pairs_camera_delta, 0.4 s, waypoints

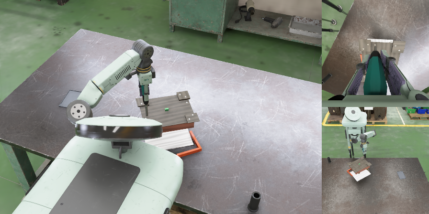R -70 -56 1674, 2 72 69, -25 -66 70, 27. Base. Camera 1448, -1 -73 -69

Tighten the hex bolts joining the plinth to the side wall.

position x=+0 y=-1 z=-1 grip=-27
